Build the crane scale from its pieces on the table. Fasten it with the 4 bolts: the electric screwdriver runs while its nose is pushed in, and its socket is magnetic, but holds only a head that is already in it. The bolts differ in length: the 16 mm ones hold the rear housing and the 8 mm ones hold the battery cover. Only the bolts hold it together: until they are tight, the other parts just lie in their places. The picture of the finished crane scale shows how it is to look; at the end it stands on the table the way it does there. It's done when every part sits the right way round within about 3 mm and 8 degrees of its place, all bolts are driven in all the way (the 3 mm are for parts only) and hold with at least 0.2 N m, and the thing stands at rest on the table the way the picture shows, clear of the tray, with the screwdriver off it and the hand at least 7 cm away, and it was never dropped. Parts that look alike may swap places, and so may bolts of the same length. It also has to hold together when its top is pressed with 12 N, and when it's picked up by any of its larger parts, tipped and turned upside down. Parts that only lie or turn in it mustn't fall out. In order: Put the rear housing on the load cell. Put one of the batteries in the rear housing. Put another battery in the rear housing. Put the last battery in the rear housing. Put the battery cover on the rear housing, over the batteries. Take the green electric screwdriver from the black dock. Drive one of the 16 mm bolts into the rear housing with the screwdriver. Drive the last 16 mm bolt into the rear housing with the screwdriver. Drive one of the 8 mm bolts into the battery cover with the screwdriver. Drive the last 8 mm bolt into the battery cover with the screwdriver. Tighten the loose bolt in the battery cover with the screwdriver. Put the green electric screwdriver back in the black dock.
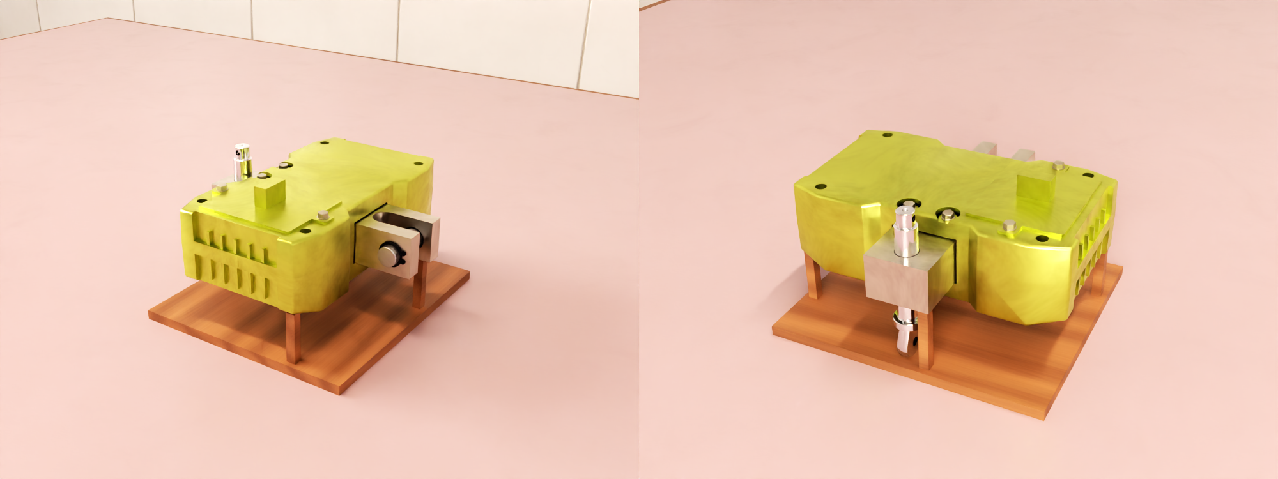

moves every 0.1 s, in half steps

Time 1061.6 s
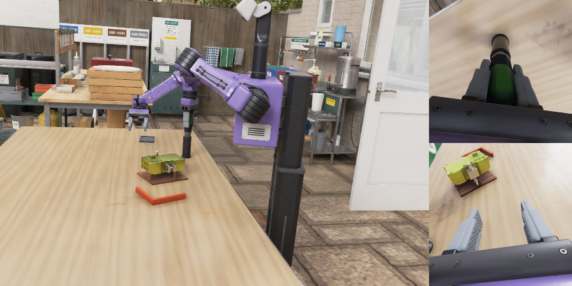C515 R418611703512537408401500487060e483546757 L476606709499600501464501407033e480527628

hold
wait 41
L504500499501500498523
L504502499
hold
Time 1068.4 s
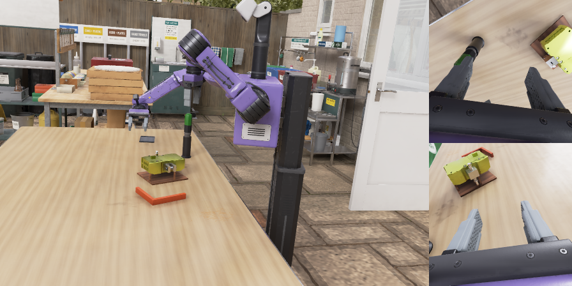C515 R418611703512537408401500487060e483546757 L481576683500600502464502407080e485511602

L516520419
L513516437
L508510459
L504506480
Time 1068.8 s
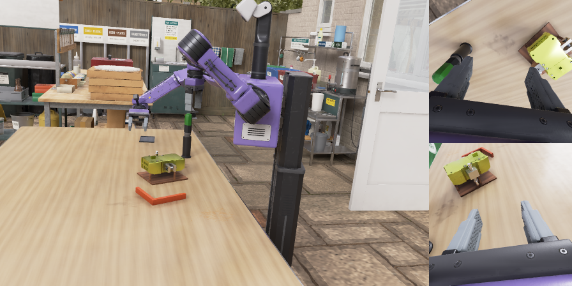C515 R418610703512537408401500487060e483546757 L483579673500600502464501407080e486511590

hold
hold
hold
hold
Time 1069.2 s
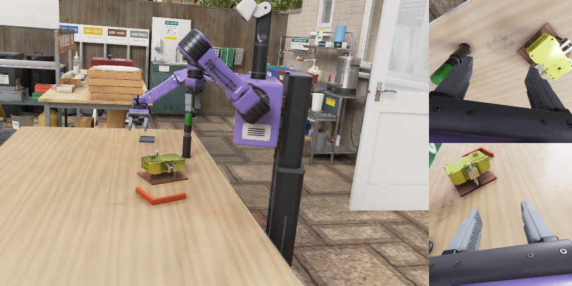C515 R418611703512537408401500487060e483546757 L483579673500600501464501407080e486511589

hold
hold
hold
hold
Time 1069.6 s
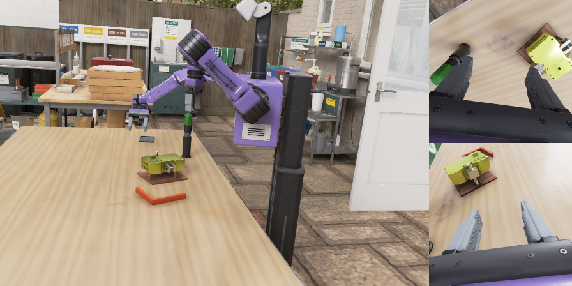C515 R418611703512537408401500487060e483546757 L483579673500600501464501407080e486511589

hold
hold
hold
hold
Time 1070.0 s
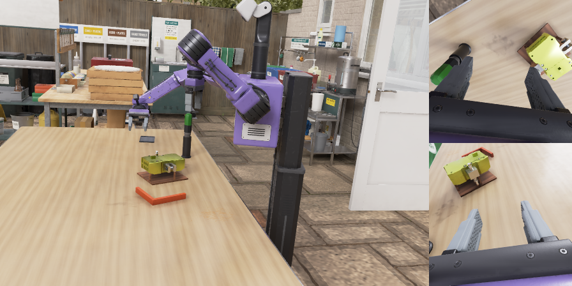C515 R418611703512537408401500487060e483546757 L483579673500600501464501407080e486511589

done
